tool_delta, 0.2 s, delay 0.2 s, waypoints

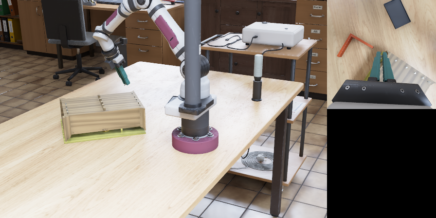R -172 616 1957, 33 90 29, 68 -1 -73, 6. Camera 1517, -1 35 93, 100 2 0

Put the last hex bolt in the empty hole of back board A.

R422477453514522476494
